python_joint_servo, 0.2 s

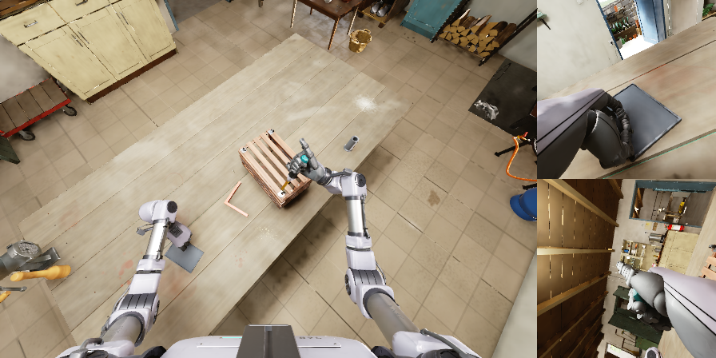R joints 8 10 95 122 -70 23, 460 -68 365, -37 78 50, 91 41 3, 0, tips 68 94 80, 21 32 67, 5 29 60, -10 27 57, -27 39 70. L joints -3 23 85 45 -114 -124, 239 391 4, -16 13 -98, 64 77 0, 0, tips 15 -39 108, 21 -50 110, 5 -44 68, -11 -41 61, -27 -38 55. Torso joints 702. Base. Head 0 69. Camera 216 0 869, 36 0 -93, 0 -100 0
right.servo_j([0.132, 0.168, 1.660, 2.125, -1.215, 0.394])
right.gripper.move(0.000)
right.move_thumb(0.068, 0.094, 0.080)
right.move_index(0.021, 0.032, 0.067)
right.move_middle(0.005, 0.029, 0.060)
right.move_ring(-0.010, 0.027, 0.057)
right.move_little(-0.027, 0.039, 0.070)
left.servo_j([-0.060, 0.398, 1.486, 0.786, -1.991, -2.173])
left.gripper.move(0.000)
left.move_thumb(0.015, -0.039, 0.108)
left.move_index(0.021, -0.050, 0.110)
left.move_middle(0.005, -0.044, 0.068)
left.move_ring(-0.011, -0.041, 0.061)
left.move_little(-0.027, -0.038, 0.055)
torso.move(0.702)
base.move(0.000, 0.000, 0.000)
head.move(-0.001, 1.202)

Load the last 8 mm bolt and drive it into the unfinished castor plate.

right.servo_j([0.132, 0.168, 1.662, 2.122, -1.215, 0.395])
right.move_thumb(0.064, 0.095, 0.080)
right.move_index(0.021, 0.034, 0.064)
right.move_middle(0.005, 0.033, 0.058)
right.move_ring(-0.010, 0.030, 0.052)
right.move_little(-0.027, 0.039, 0.068)
left.servo_j([-0.070, 0.412, 1.523, 0.810, -2.009, -2.148])
left.move_thumb(0.016, -0.041, 0.107)
left.move_index(0.021, -0.048, 0.108)
left.move_middle(0.005, -0.044, 0.069)
